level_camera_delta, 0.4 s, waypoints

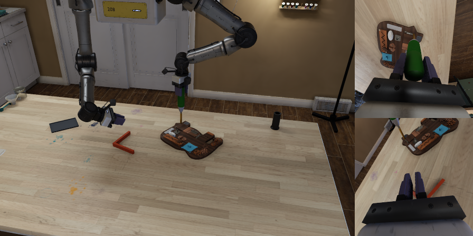R -280 865 1348, 80 49 35, 31 15 -94, 10. L 18 799 1521, -1 100 2, 64 0 77, 37. Base. Camera 1780, 0 53 85, 100 0 0

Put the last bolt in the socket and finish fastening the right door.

R500500500500500500500 L500501500500500500463
